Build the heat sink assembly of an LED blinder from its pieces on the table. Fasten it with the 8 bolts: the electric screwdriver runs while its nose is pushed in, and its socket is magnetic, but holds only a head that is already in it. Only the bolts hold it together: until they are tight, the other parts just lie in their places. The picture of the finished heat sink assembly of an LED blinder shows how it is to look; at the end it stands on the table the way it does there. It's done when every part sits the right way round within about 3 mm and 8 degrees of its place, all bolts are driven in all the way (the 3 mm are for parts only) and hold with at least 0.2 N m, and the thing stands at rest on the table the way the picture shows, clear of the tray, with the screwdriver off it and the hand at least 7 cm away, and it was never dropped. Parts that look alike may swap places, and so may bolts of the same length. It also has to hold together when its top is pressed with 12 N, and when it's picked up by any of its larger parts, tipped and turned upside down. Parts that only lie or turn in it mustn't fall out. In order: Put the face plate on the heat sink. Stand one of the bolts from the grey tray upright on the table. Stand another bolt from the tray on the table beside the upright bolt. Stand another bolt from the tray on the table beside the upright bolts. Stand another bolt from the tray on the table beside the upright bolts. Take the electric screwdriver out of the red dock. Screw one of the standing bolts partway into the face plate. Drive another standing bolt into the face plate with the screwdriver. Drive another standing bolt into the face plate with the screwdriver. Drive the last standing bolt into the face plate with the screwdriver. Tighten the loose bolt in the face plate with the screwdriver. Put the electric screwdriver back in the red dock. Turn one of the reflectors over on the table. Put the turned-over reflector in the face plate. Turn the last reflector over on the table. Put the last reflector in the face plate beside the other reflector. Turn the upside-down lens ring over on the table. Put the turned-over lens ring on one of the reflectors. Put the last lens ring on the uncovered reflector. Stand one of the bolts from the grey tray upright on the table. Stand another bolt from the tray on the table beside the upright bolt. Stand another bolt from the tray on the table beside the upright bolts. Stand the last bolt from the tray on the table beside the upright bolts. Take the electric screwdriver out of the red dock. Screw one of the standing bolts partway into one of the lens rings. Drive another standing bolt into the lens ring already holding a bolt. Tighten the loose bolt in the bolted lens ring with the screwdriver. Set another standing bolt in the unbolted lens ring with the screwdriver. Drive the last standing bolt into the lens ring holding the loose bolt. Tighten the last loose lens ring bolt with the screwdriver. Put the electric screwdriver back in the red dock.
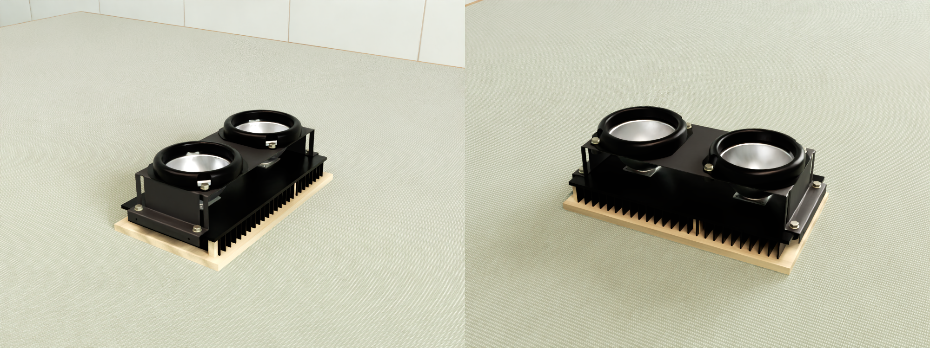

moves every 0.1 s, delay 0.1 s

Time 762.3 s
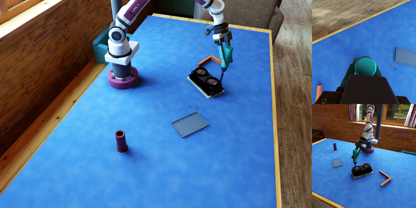C545 R590663475530586459421499439033

hold
hold
hold
hold
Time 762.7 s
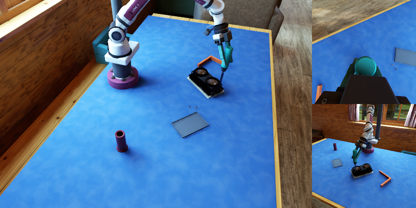C545 R590663475530586459421499439033

hold
hold
hold
hold
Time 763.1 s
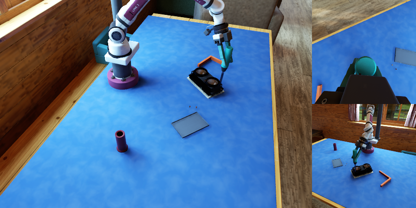C545 R590663475530586459421499439033

hold
hold
hold
hold
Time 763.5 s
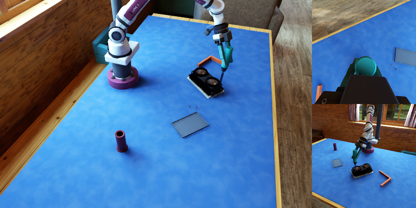C545 R590663475530586459421499439033

hold
R500500500
R500501500
R500502500
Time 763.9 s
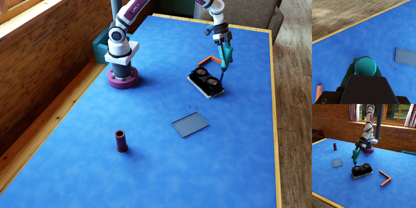C545 R590663475530586459421499439033

R500503499
R500504499
hold
R500503500
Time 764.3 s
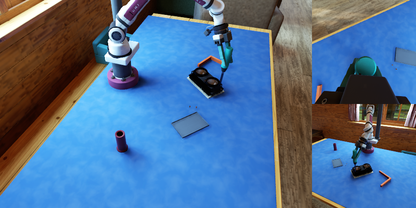C545 R590663474530586459421499439033

hold
hold
hold
hold
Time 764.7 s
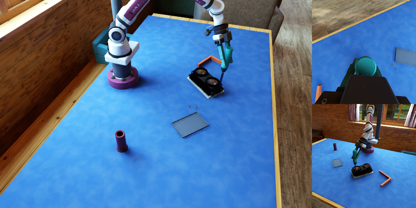C545 R590663475530586459421499439033

hold
R501503499
hold
hold
